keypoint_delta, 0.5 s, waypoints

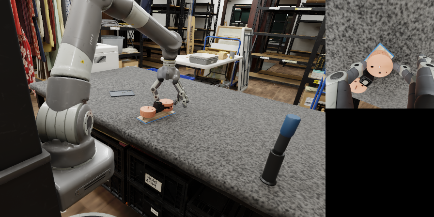R 42 357 940, 0 100 -2, 99 0 -12, 69, tips 0 -47 176, 30 106 171, 0 45 178, -30 95 176. Base. Camera 427, 3 40 92, 100 -7 0

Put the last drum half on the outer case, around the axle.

R501507500514501497486501501t500506500i500500500m500490499r500500500 B500500500
